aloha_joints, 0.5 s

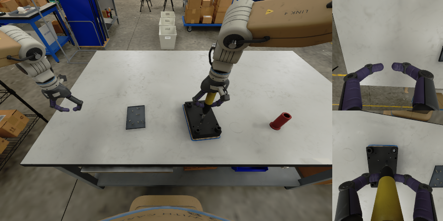R joints 114 9 -121 78 -66 28 63, 461 -161 166, 0 2 -100, -9 100 2, 23, tips 0 -21 129, 0 18 131. L joints 105 33 -131 58 -66 27 -148, 488 423 106, 0 0 -100, 11 -99 0, 16, tips 0 17 130, 0 -16 130. Torso joints 471. Base. Head 0 50. Camera 103 1 575, 64 0 -77, 0 -100 0
[1.832, 0.572, -2.286, 1.007, -1.155, 0.473, -2.576, 0.13, 0.000, 0.017, 0.130, 0.000, -0.016, 0.130, 1.991, 0.160, -2.120, 1.358, -1.154, 0.484, 1.106, 0.18, 0.000, -0.021, 0.129, 0.000, 0.018, 0.131, 0.471, 0.000, 0.000, 0.000, 0.001, 0.873]

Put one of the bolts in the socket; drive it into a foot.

[1.832, 0.572, -2.286, 1.008, -1.155, 0.473, -2.576, 0.13, 0.000, 0.017, 0.130, 0.000, -0.017, 0.130, 1.978, 0.162, -2.120, 1.362, -1.148, 0.470, 1.110, 0.07, 0.000, -0.003, 0.118, 0.000, -0.011, 0.111, 0.471, 0.000, 0.000, 0.000, 0.001, 0.873]
